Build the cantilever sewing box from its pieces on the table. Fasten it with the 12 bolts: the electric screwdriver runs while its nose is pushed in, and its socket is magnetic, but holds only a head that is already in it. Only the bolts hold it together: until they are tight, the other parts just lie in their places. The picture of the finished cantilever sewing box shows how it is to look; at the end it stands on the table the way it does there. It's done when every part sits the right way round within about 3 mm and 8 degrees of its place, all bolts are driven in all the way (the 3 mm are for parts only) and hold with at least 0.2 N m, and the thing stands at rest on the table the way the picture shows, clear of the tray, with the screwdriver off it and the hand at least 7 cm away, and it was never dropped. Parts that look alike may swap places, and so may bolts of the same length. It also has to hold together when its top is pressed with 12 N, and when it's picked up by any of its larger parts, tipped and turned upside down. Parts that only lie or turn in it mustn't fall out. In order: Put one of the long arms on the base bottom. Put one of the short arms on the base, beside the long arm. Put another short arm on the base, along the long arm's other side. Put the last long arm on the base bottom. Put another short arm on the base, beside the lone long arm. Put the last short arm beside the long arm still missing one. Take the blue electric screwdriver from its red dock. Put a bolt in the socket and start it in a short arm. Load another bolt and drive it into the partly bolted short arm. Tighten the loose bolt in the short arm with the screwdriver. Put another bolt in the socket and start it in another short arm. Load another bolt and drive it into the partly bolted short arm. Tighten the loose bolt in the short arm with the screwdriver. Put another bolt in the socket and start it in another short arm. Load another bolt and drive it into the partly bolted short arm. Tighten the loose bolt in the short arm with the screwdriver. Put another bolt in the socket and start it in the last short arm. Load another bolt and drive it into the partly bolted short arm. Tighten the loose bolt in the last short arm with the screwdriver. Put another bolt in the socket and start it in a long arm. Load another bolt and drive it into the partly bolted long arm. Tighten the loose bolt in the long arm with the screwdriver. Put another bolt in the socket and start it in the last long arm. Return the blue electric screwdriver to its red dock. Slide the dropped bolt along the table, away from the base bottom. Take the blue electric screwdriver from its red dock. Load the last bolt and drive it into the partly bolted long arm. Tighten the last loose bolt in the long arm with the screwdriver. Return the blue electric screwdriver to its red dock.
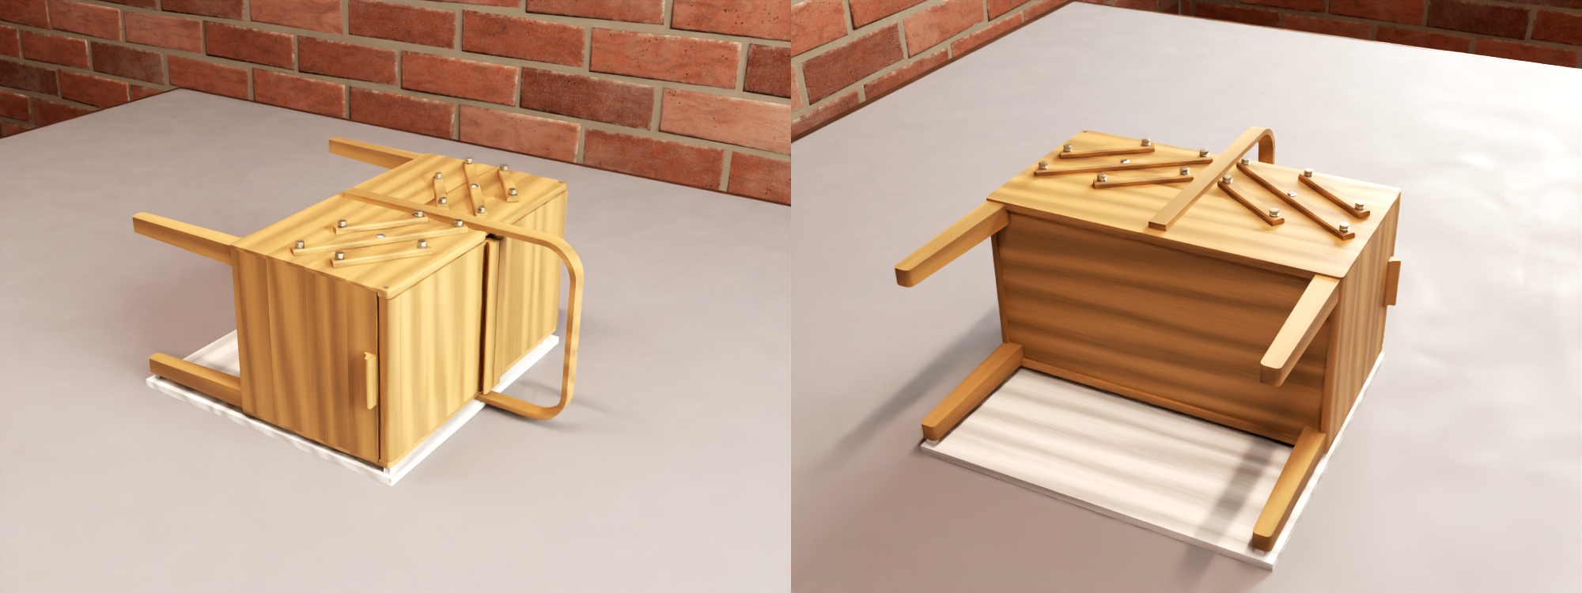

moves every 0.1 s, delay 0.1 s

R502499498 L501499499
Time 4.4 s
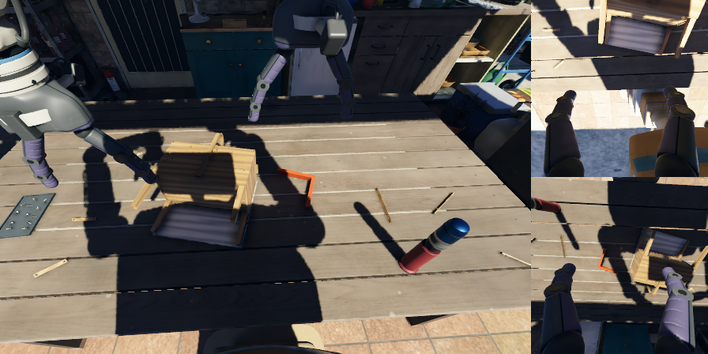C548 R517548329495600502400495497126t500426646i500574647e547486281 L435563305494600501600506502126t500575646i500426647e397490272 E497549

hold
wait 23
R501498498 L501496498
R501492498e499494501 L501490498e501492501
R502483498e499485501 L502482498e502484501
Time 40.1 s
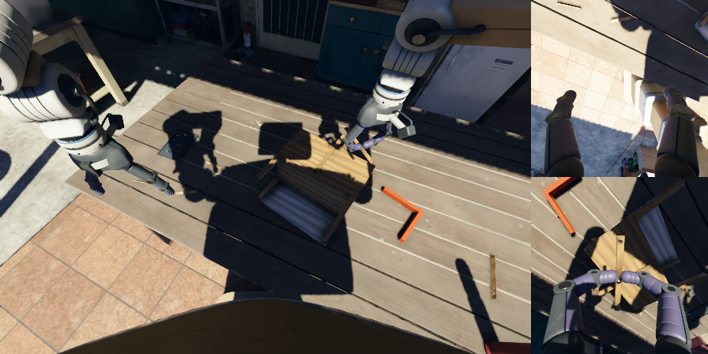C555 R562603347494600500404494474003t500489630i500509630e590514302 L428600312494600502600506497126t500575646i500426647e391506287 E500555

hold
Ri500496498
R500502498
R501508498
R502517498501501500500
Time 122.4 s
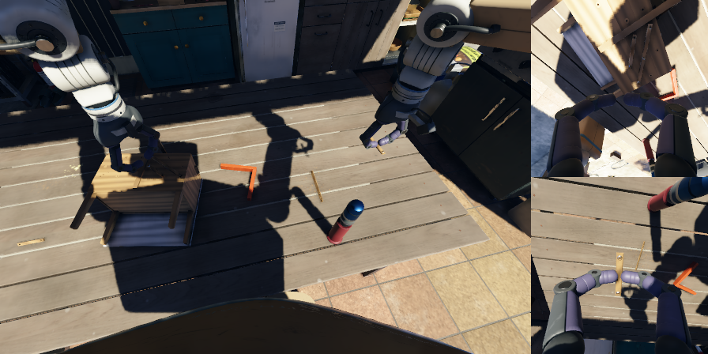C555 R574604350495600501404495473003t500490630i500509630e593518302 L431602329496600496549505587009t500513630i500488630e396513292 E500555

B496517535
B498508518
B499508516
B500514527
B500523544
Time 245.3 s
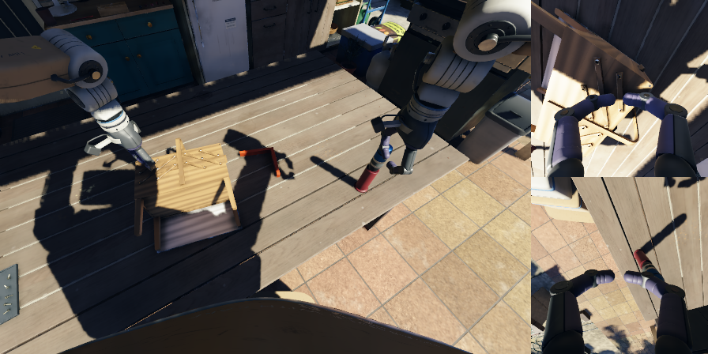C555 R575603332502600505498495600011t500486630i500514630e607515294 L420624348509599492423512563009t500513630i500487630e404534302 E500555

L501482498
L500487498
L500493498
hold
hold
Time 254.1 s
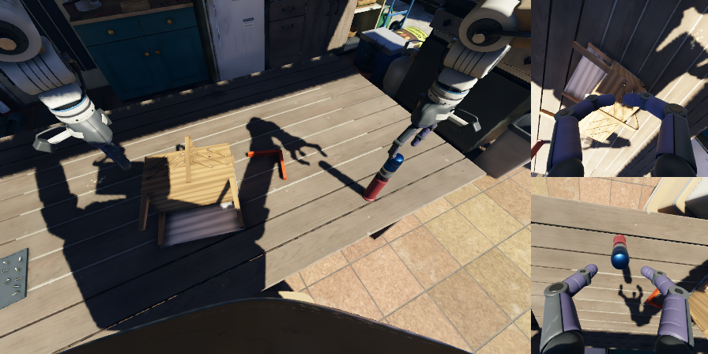C555 R591606350494600499412495453064t500459646i500540647e603516297 L420602332503600496423505563009t500513630i500487630e389515290 E500555

R500499498
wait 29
R500499498
R500505498
R500512498
R500519497t500505499i500493499
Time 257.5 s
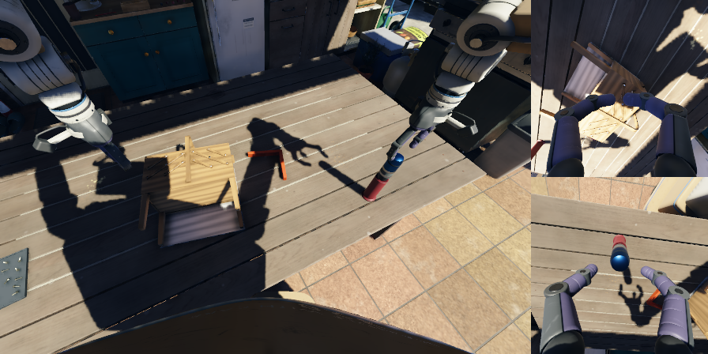C555 R591608350494600499412495453064t500459646i500540647e604517297 L420602332503600496423505563009t500513630i500487630e389515290 E500555

R499523497t500511498i500484497e500521505
R500527498t500519497i500474494
R501528498t500522495i500471492
R500523498t500496501i500508502
R500518498t500490502i500515504
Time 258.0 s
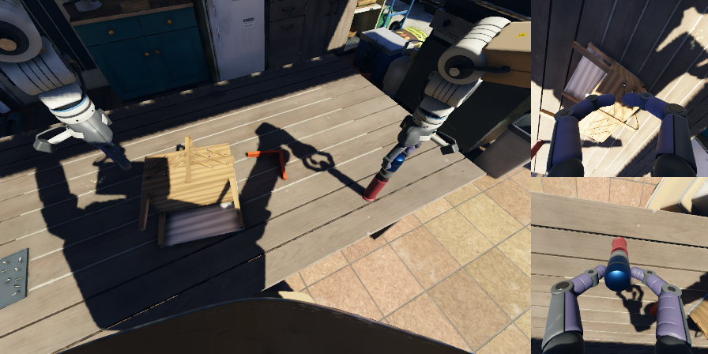C555 R591621350494600499412495453032t500474644i500522643e604527299 L420603332503600496423505563009t500513630i500487630e389515290 E500555

R500514498t500489503i500517504
Rt500495501i500508501
Rt500500501i500501500
Rt500502500i500497500
hold
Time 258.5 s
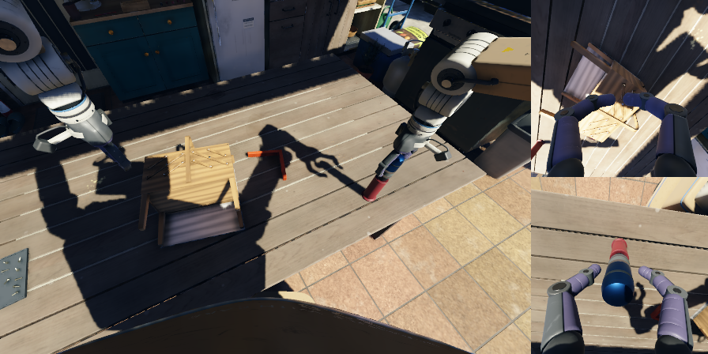C555 R591625349494600499412495453055t500464647i500536647e604529299 L420603332503600496423505563009t500513630i500487630e389515290 E500555

hold
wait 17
R500499498t500502500i500498500
R501504498t500501500i500499500
R501511498t500501500i500499500
R500514498t500505499i500493499
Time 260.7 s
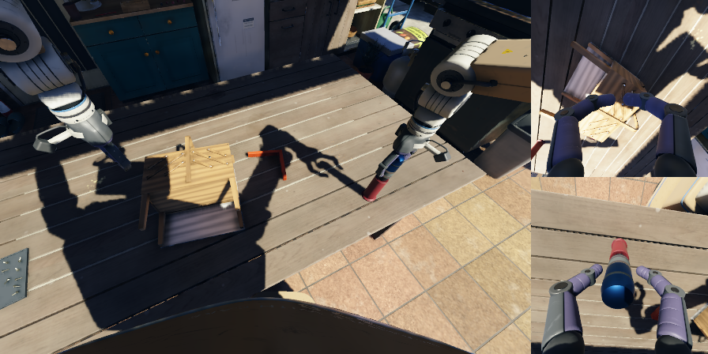C555 R591627349494600499412495453050t500466646i500533647e604530300 L420603332503600496423505563009t500513630i500487630e389515290 E500555

R500514499501500500500t500509498i500488497
R500514499t500514497i500480495
R500512499t500499501i500502501
R500507499t500494501i500507502
Rt500493501i500509502
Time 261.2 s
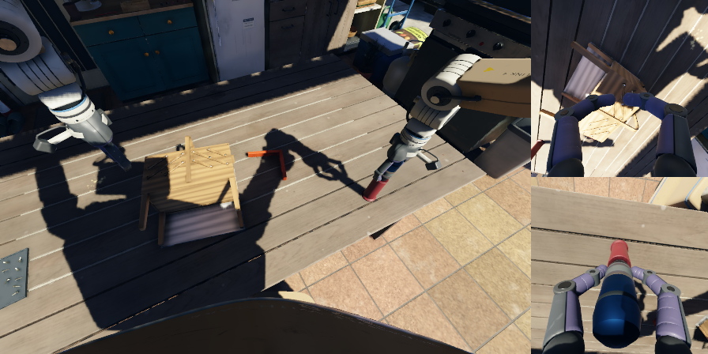C555 R591634349494600500412495453034t500474645i500524645e603535300 L420603332503600496423505563009t500513630i500487630e389515290 E500555

Rt500497500i500505501
Rt500501500i500500501
Ri500498500
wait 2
Rt500504500i500496500
Rt500506499i500491498
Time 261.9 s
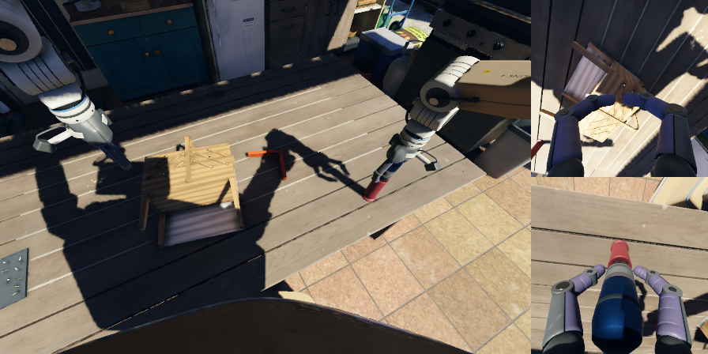C555 R591635350494600500412495453041t500471646i500529647e602536300 L420603332503600496423505563009t500513630i500487630e389515290 E500555

Rt500514496i500479493
Rt500520493i500470488
Rt500498501i500502501
Rt500505499i500491498
Rt500514495i500478492
Rt500521492i500470486
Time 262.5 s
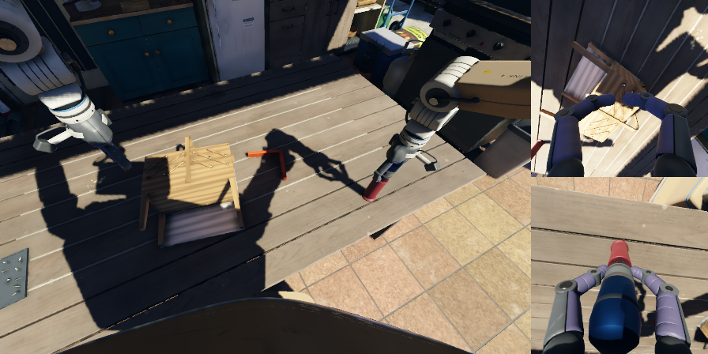C555 R591635350494600500412495453028t500477645i500522646e602536300 L420603332503600496423505563009t500513630i500487630e389515290 E500555

Ri500470486
Rt500520492i500470486
Rt500521491i500468485
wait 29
R500495498 L499499499500502500500
R500489499 L495499501500508500500
